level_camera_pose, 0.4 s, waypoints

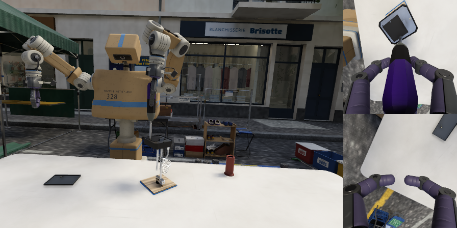R -647 117 828, 0 100 0, 46 0 -89, 14, tips 0 -16 130, 0 15 131. L -78 55 698, -10 99 0, 12 1 -99, 26, tips 0 23 146, 0 -20 145. Base. Camera 409, 1 14 99, 100 -4 0
R338529457500600500546500411014t500500500i500500500 L480514424490599500512501401026t500500500i500500500 B500500500

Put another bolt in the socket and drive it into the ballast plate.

L480515425490599500512502401012t500474489i500537479
